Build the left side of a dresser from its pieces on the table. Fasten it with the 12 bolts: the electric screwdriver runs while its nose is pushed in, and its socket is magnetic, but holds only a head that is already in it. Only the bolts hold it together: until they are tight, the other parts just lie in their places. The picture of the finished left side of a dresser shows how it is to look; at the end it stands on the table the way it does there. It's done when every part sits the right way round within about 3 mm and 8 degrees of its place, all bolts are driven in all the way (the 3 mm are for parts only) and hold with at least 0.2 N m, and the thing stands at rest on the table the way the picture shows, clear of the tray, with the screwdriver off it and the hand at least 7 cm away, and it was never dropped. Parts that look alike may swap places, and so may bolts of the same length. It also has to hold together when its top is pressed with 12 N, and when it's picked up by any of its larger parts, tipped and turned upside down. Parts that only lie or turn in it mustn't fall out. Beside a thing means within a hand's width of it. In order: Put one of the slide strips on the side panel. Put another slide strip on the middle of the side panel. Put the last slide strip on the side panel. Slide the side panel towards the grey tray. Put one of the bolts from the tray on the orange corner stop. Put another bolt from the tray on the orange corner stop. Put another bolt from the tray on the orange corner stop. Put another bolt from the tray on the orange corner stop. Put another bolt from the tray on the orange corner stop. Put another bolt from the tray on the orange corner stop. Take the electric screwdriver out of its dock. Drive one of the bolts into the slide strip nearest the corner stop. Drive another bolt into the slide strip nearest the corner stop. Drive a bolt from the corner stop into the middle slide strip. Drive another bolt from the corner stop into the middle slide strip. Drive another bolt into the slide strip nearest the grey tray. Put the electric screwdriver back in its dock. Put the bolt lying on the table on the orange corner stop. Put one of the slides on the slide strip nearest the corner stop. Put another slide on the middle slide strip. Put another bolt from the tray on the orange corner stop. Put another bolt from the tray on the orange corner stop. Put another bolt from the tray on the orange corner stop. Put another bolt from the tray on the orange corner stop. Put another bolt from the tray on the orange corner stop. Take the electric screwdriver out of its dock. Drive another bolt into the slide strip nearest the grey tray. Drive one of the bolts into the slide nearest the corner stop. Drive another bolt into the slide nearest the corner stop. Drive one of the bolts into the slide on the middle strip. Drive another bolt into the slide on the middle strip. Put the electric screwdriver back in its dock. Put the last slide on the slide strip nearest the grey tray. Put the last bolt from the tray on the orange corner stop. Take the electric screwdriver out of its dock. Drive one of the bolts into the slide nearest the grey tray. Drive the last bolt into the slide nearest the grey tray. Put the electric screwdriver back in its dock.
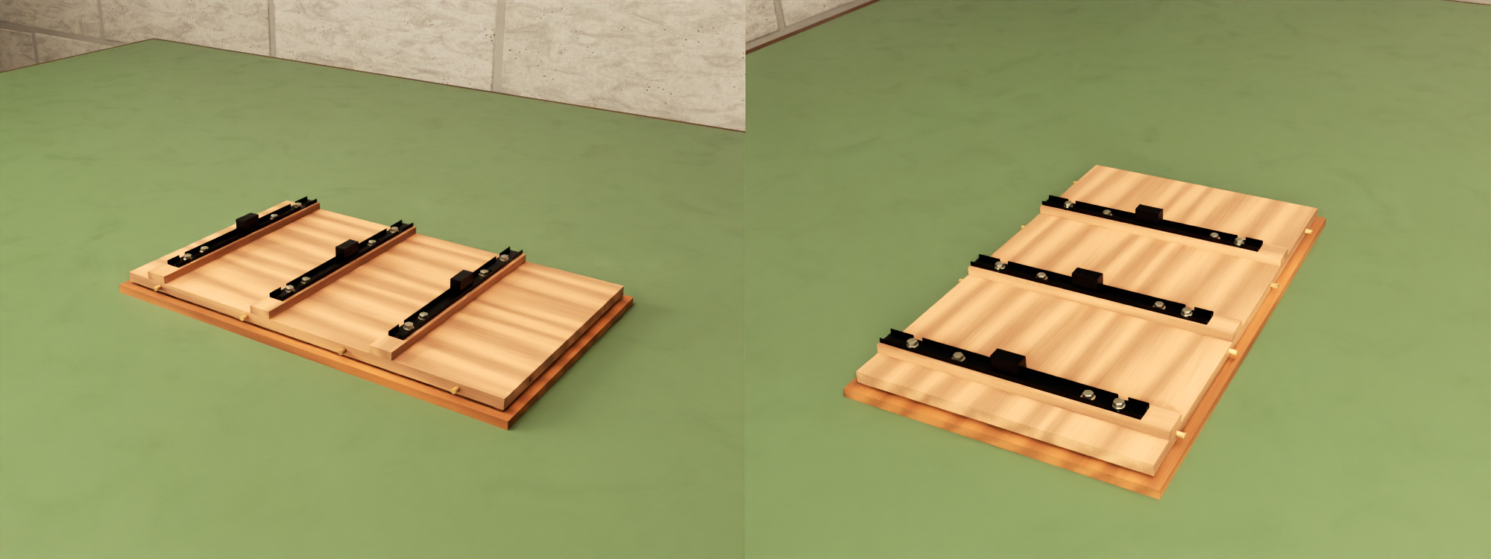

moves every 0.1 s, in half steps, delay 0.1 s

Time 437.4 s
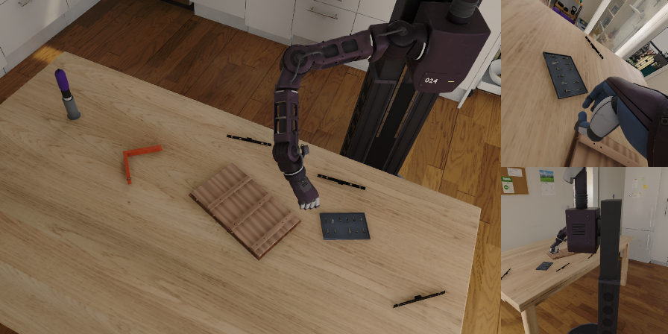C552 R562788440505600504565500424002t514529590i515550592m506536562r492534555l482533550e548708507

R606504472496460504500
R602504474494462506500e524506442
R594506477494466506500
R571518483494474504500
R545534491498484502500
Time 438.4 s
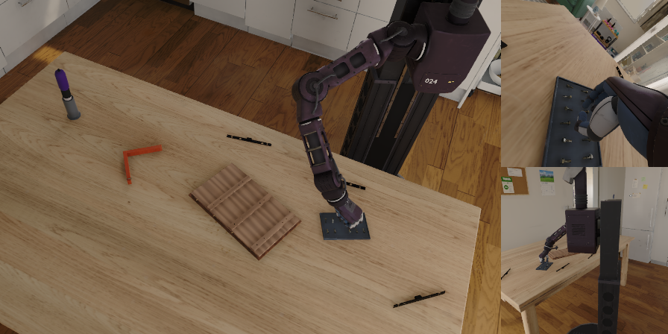C552 R595799431499600500591501458002t514529590i515550592m506536562r492534555l482533550e557715488

hold
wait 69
R502500502
R503506508
R507514517
R509520519500498500500
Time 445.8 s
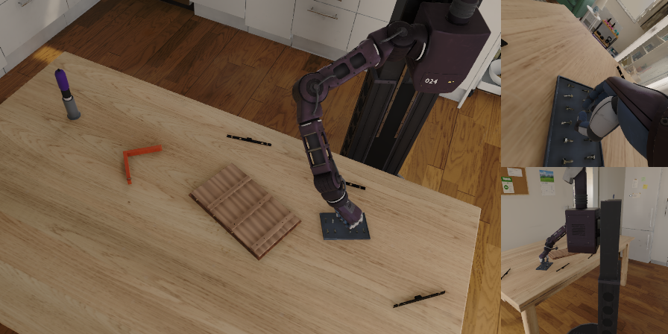C552 R595799431499600500591500458002t514529590i515550592m506536562r492534555l482533550e557716488

R509520517
R507516511
R506514506
hold
R502502500
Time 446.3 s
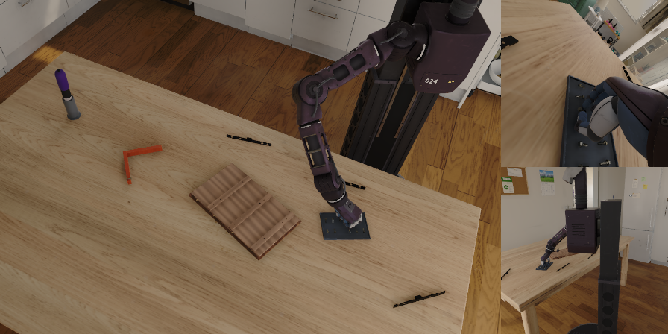C552 R596804434499600500591500459002t514529590i515550592m506536562r492534555l482533550e557718489

hold
hold
hold
hold
hold
hold
R502502500
hold
hold
hold
Ri500501501
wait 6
Rt500504500i500496501
hold
Rt500504500i500496500
Rt500504500i501495500
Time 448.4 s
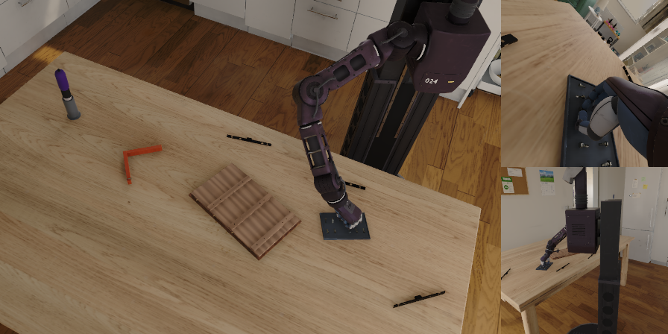C552 R596804434499600499591500459000t514531590i515547592m506536562r492534555l482533550e558718488

hold
Rt500499500i500501500
Rt500501499i500499499
Rt501504497i501496497m500500498r500500498l500500498
Rt501503498i501497498m500500497
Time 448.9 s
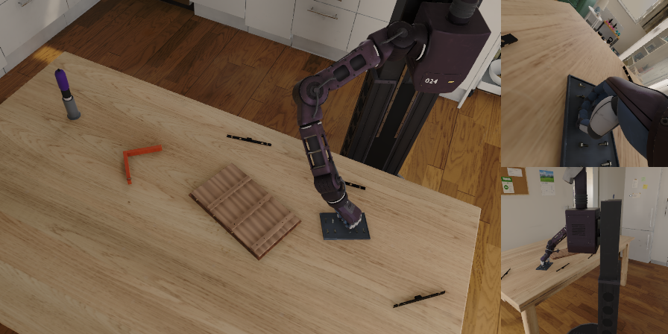C552 R596804434499600500591500459000t514533590i516545591m506536562r492534555l482533550e558718488

Rt501504498i501496498r500500497l501500498
R502500502i500496498m500500497l501500498
Rt501505498i500495498m500500497r500500498
Rr500500498l500500498
Rm500500497r500500498l500500498
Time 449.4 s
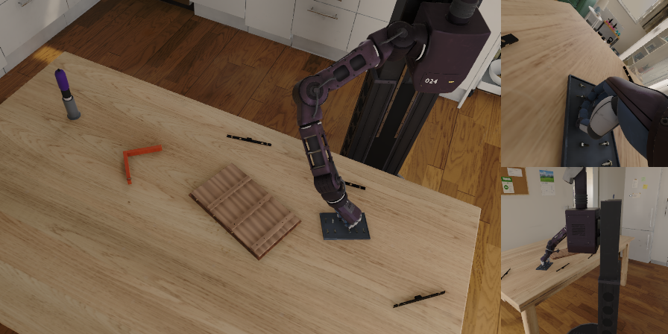C552 R596804434499600500591500459000t515534590i516544591m506537558r492534552l482533547e557718488

Rt500503499i500497499r500500498e499510508
Rm500501499r499501499l500501499
R500496500
R500490500t501503499
R500486500i501497498r500501500
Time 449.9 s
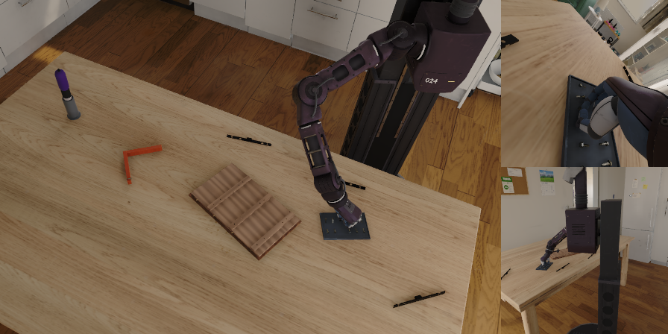C552 R596804434499600500591500459000t514534590i516544591m506537555r492534550l482534545e557719489

R502486502t501505498i501495497r500501499l500500499
Rm500500499
Rm500500498r500501498l500501498
hold
hold
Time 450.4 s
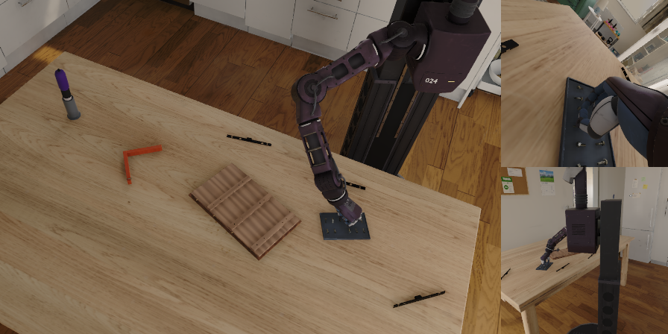C552 R596802434499600500591500459000t515534590i516544591m506537554r492535548l482535544e557718490

Rr500501499
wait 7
R502498500
R502488500t501504498
R502476502
R500460502
R500448502
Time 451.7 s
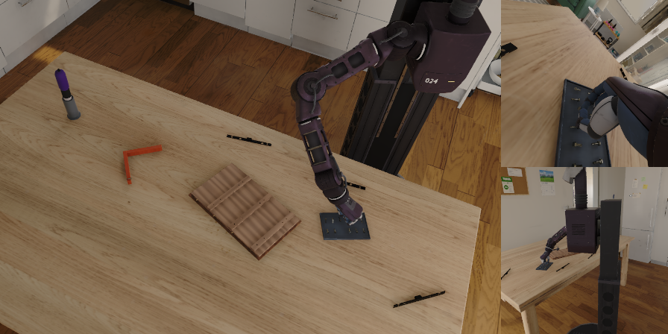C552 R596799434499600499591500459000t515534590i516544591m506537553r492536547l482535543e556717490

R500444500
R502450502
R502460502
R502468500
R502480500
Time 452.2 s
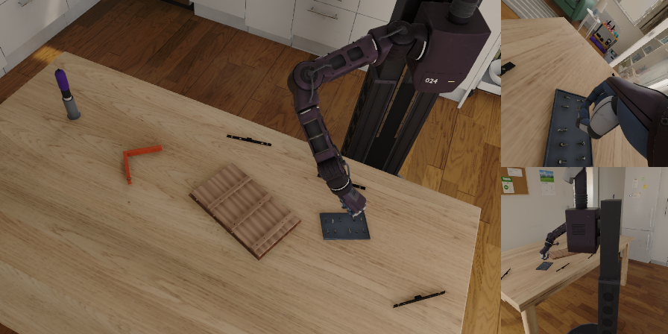C552 R596788434499600499591500459000t515534590i516544591m506537553r492536547l482535543e553710493

Rt500504498
hold
hold
hold
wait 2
B499497500
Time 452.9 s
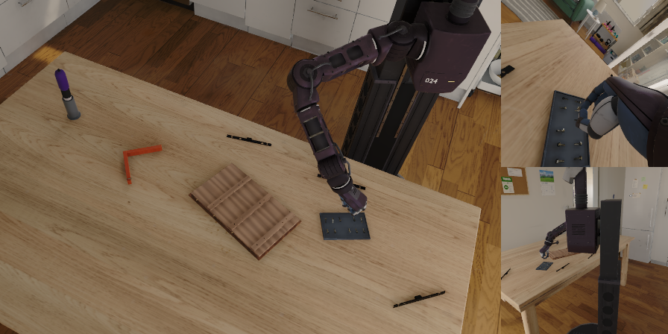C552 R596786434499600500591500459000t515534590i516544591m506537553r492536547l482535543e553709494

B498492500
B496486500
B494480500
B491474500
B490468500
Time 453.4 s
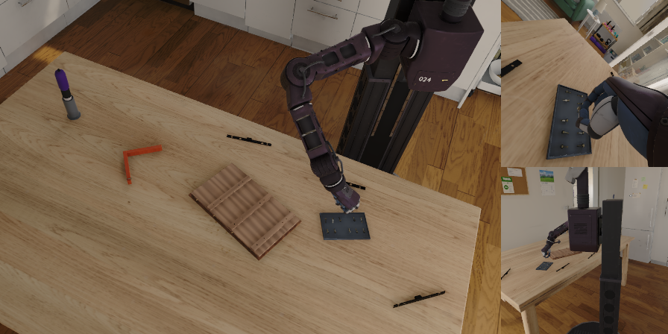C552 R589786436499600500591500459000t515534590i516544591m506537553r492536547l482535543e547709495

B488462500
B487457500
B485453500
B484449500
B483445501
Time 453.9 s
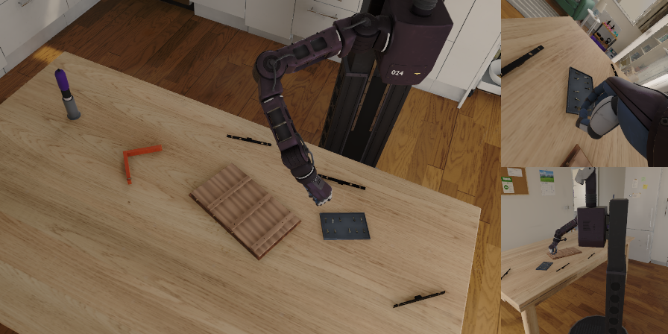C552 R570786442499600500591500459000t515534590i516544591m506537553r492536547l482535543e527709502

B482442501
B481439500
B480437500
B480435500
B480435500
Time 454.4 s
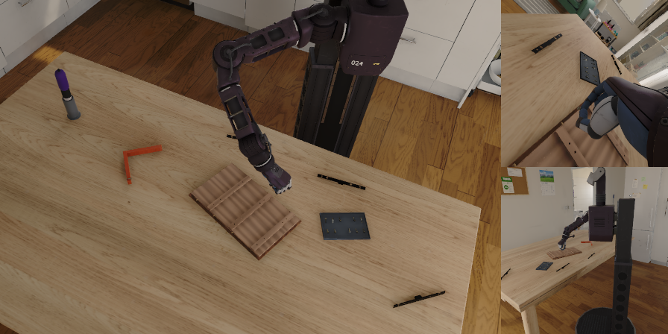C552 R537786452499600500591500459000t515534590i516544591m506537553r492536547l482535543e497709511

B480435500
B479435500
B480436500
B481437500
B482440501
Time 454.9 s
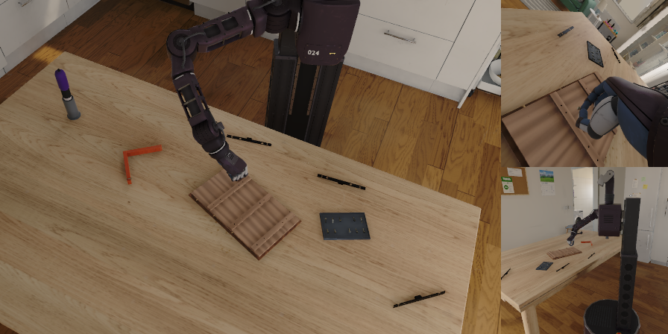C552 R503786463499600499591500459000t515534590i516544591m506537553r492536547l482535543e463709521

B482443501
B483447500
B484450500
B486454500
B487459500
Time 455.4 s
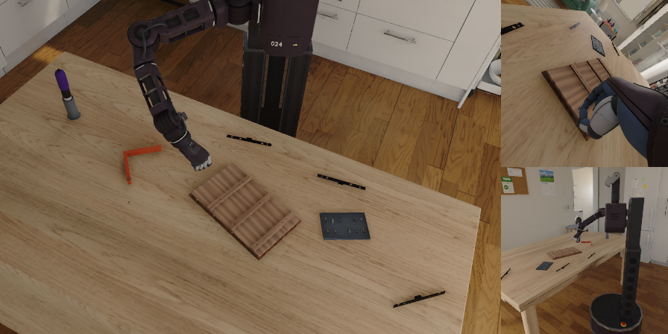C552 R475786471500600499591500459000t515534590i516544591m506537553r492536547l482535543e434709530

B488463500
B490469500
B492475500
B495482500
B497488500
